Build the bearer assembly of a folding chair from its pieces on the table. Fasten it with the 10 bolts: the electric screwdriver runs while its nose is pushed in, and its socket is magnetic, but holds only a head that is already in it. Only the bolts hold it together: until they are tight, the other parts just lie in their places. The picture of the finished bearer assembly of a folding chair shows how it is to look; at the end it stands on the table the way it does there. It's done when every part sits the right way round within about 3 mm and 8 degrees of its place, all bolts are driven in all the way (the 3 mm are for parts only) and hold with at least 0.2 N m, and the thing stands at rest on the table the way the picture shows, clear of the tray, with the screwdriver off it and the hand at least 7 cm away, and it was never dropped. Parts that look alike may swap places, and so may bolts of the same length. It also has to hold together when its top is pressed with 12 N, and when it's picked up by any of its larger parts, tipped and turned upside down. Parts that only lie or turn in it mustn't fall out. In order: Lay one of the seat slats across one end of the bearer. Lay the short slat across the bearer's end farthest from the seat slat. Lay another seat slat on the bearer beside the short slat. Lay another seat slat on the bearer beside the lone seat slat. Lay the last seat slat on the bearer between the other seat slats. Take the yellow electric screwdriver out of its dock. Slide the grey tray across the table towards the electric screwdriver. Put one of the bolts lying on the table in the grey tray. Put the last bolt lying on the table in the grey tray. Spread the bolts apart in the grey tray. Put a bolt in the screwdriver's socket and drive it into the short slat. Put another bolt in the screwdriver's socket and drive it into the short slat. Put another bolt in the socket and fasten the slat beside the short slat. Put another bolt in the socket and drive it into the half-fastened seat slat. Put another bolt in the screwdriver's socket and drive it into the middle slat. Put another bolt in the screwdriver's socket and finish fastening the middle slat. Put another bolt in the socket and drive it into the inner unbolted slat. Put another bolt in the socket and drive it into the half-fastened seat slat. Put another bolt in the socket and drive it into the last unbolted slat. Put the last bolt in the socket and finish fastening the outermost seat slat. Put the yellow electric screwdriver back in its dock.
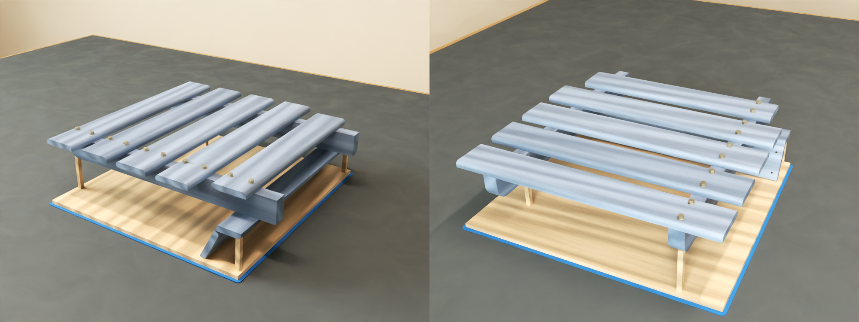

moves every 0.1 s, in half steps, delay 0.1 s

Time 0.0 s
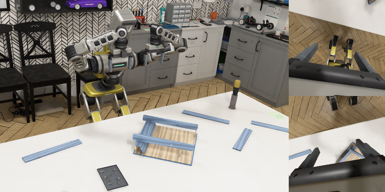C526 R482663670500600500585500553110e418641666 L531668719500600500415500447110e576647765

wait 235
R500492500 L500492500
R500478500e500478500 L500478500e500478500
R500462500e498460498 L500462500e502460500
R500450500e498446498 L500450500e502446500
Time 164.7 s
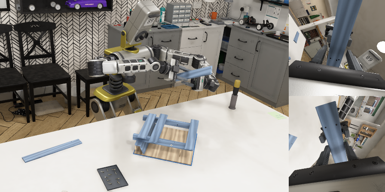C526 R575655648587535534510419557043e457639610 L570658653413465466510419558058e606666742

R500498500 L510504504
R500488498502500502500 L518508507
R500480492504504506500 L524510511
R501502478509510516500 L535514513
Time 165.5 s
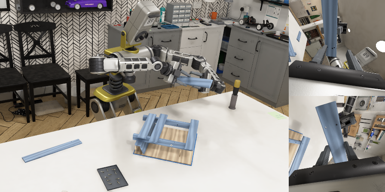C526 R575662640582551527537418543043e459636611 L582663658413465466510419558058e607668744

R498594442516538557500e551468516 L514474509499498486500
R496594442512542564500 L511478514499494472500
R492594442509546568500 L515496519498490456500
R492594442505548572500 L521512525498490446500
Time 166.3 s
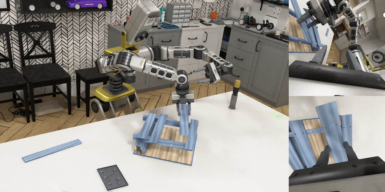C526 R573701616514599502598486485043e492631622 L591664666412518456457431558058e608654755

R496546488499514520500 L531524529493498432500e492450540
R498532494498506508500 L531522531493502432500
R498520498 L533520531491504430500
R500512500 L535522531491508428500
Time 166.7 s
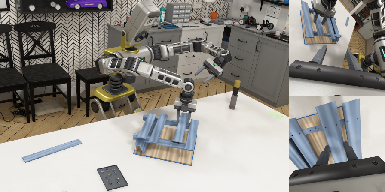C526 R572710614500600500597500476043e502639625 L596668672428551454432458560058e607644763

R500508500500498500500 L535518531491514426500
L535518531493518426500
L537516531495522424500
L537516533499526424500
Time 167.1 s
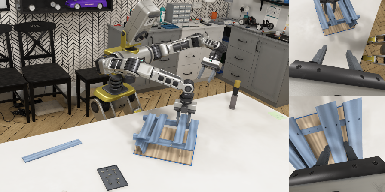C526 R572712614500600500597500477043e502640625 L605673679464581454428507569058e605638772

L537514533501530422500
L539514533505532422500
L539512533509534424500
L537508531513532429500e489486520
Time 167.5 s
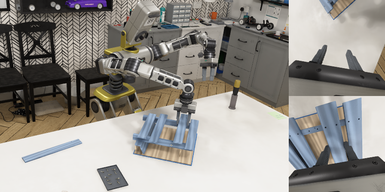C526 R572712614500600500597500477043e502640625 L613676686505591459460539583058e602635779

L531504527516528437500
L525502521514520451500
L519504515511514466500
L512504512509510478500
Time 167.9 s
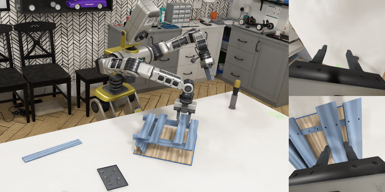C526 R572712614500600500597500477043e502640625 L619677691535587464494540591058e600633783

L506502508505506486500
L504500504504504492500
L502500502502502494500
hold
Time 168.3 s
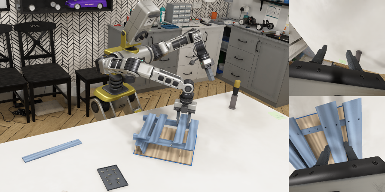C526 R572712614500600500597500477043e502640625 L621677693542584466502537593058e600633784

L500500500
hold
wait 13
R500502500
R500510500
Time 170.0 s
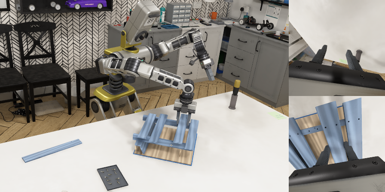C526 R572712614500600500597500477043e502640625 L621678693543584466502537593058e600633784

R500518498
R500520498
R500516500
R500512500
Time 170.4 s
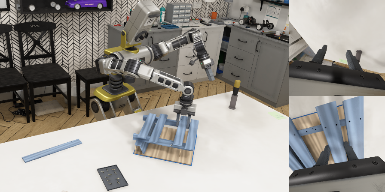C526 R572715614500600500597500477043e503642625 L621678693543584466502537593058e600633784

R500508500
hold
R500502500
R500504500
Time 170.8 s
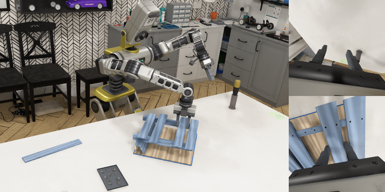C526 R572717614500600500597500477043e503643625 L621678693543584466502537593058e600633784

hold
R500504500
hold
R500504500
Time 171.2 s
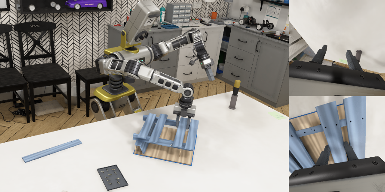C526 R572717614500600500597500477043e503643625 L621677693543584466502537593058e600633784

R500504500
R500504500500502500500
R498504500
Re496510494
hold
R500504500500500500500
R500504500500498500500
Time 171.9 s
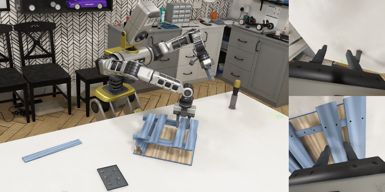C526 R572717614500600500597500476043e503644624 L621678693543584466502537593058e600634784

R502504500
R502504500500496500500
R500504500500498500500
R500504500500500500500
hold
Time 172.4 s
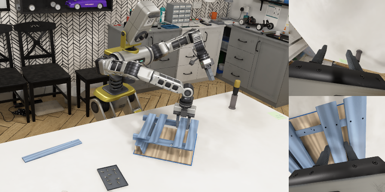C526 R572717614500600500597500477043e503645624 L621677693543584466502537593058e600634784

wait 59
R500504502500500500514
R500502500500500500506
R500500500
R502498498
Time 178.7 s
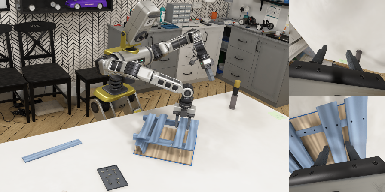C526 R572717614500600500597500477049e503645624 L621677693543584466502537593058e600634784

R500496500
R500494500
R500492500
R500488500
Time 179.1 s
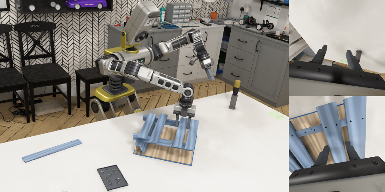C526 R572717614500600500597500477049e503644624 L621677693543584466502537593058e600634784

R500482500
R496474500
R488466498500502500504
R464468491500506500500
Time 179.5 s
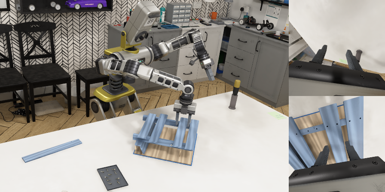C526 R572713614500600500597500477049e502642624 L621678693543584466502537593058e600634784

R435476484500508500500
R413486479500510500500 L500500500
R401494480502512500500
R395500478502512500500
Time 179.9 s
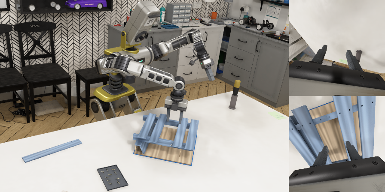C526 R557708610500600500596500471053e489636619 L621678693543584466502537593058e600634784

R395500476500512502505e395502466
R395500476500514502500
R395500476500514502500e393522478
R397500476500512500500
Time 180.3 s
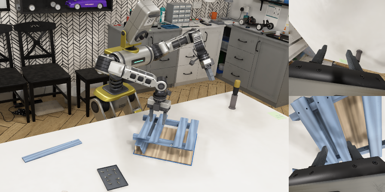C526 R534708605500600500592500461058e467635612 L621678693543584466502537593058e600633784

R397502476500512500500
R395500478500514502500e396532504
R395500478500514502500e396548508
R395500476500512502504
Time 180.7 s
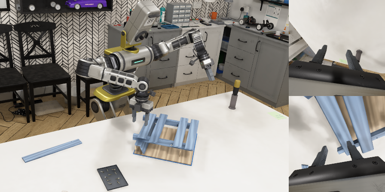C526 R512708601501600500588499453058e444641611 L621678693543584466502537593058e600634784

R395502476500512502503
R397500478500512502500
R397500478502512502500
R395502478502514500500
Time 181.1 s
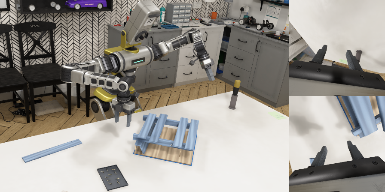C526 R490708596500600500584500445061e423651616 L621678693543584466502537593058e600633784

R397504476500514500503
R397506476500512502500
R395506476500512502500
R395508476500512502500e456556550
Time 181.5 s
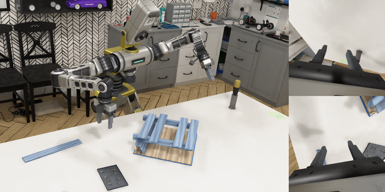C526 R468709591501600501578500437064e408663626 L621678693543584466502537593058e600633784

R397510476500512502503
R399514478500512502500e468532545
R397516478500514502500e468512547
R397522478500514500500e470496543
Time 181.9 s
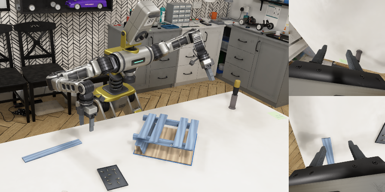C526 R446711586500600501572500430067e399673637 L621678693543584466502537593058e600634784

R399526476500512500500
R407530478500510502500
R421530481498510502505
R443534486498508502500
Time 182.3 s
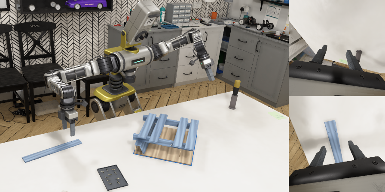C526 R426717582501600501565500424069e394674645 L621678693543584466502537593058e600633784

R468534491500504500497
R486528495500502500500
R496520498
R500514500
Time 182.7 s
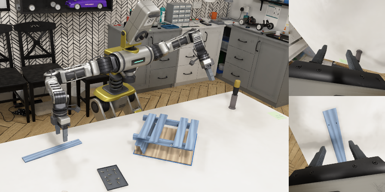C526 R419723580501600501563500422069e393674647 L621678693543584466502537593058e600633784

R500508502e500508502
R500504502
hold
hold
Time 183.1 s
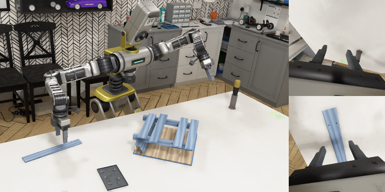C526 R419725580500600500563500422069e393675647 L621678693543584466502537593058e600634784

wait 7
R500506500500500500497
R500520500
R498532500500500500494
R498538500
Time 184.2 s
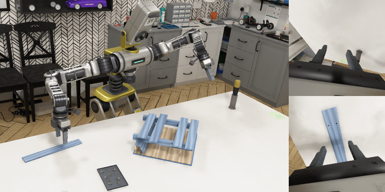C526 R419727580500600500563500422066e393675647 L621678693543584466502537593058e600634784

R498536500500500500497
R500532500
R500526500e502508502
R500520500
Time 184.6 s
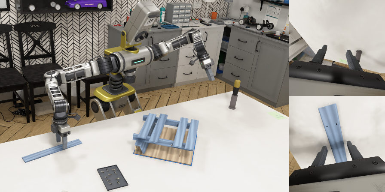C526 R419734580500600500563500422059e393675647 L621678693543584466502537593058e600634784

R500514500
R500510500
R500506500500500500503
hold
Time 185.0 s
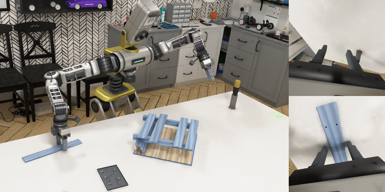C526 R419738580500600500563500422059e393676647 L621678693543584466502537593058e600633784

R500500500500500500496
hold
hold
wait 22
R500500500500500500460
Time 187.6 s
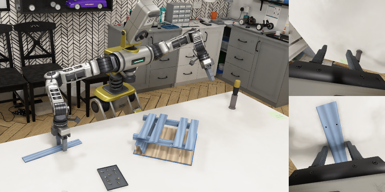C526 R419738580500600500563500422058e393676647 L621678693543584466502537593058e600633784

R500500500500500500460
R500500500500500500460
R500500500500500500490
R500498500500500500490
R500484500500500500490
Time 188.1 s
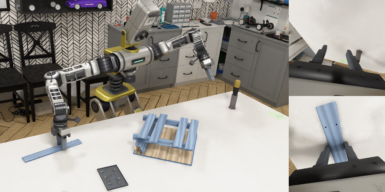C526 R419738580500600500563500422043e393676647 L621678693543584466502537593058e600633784

R502468500
R510456502500498500500
R520450503e500500498
R536444509500494500500
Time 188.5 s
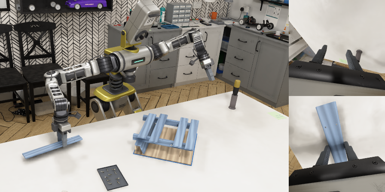C526 R420731581500600500564500423043e393675647 L621678693543584466502537593058e600633784

R555438516500492500500
R571438519500490500500
R583442521500490500500
R589446523502488500500e521488463
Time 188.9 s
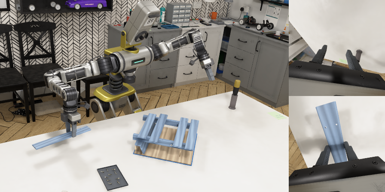C526 R430720583500600500567500426043e394674645 L621677693543584466502537593058e600634784

R593450526502488500500
R597458526500486500500
R599468526500486500500
R601476526500486500500
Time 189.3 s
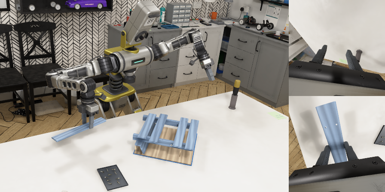C526 R453708589500600500575500434043e399670637 L621678693543584466502537593058e600633784

R601480526500486500500
R603486526502486498500
R603490526502486498500
R601494526500486500500
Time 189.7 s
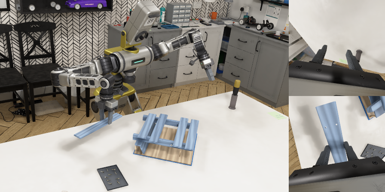C526 R475704595500600501581501442043e408662626 L621678693543584466502537593058e600633784

R601496526500486500500e570460455
R603498528500486498500
R605498528500486498500
R605502528500486498500
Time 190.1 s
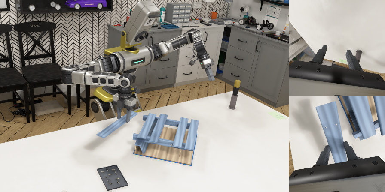C526 R496704601499600501587501450043e424654615 L621678693543584466502537593058e600634784

R603502526500486500500
R603500526500486500500
R605498528500486498500e600474486
R603500528500486498500
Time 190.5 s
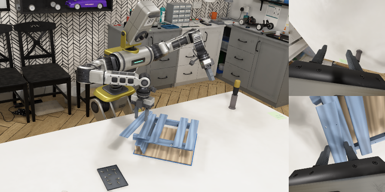C526 R516704606499600501591501458043e444648609 L621678693543584466502537593058e600634784

R603500526500486498500
R603500528500486498500
R601500528500486500500
R593506524498488500500
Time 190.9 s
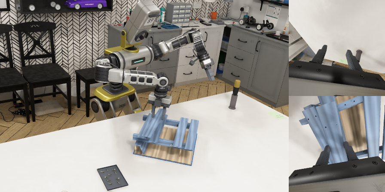C526 R541704613499600501595501469043e466645609 L621678693543584466502537593058e600633784

R581514519498488498500
R559520514500492498500
R536526509500496500500
R516524503
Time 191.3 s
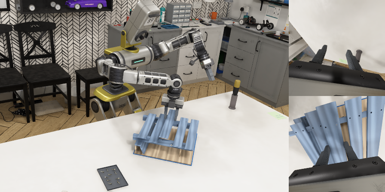C526 R556707617499600501597501476043e483647613 L621678693543584466502537593058e600633784

R504518500
R500510500500500498500e498498500
R500508500
hold
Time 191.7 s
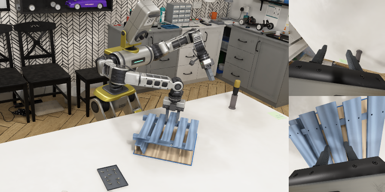C526 R557711617500600501597501476043e486648613 L621678693543584466502537593058e600633784

hold
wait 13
R500502500
R500512500
R500520500
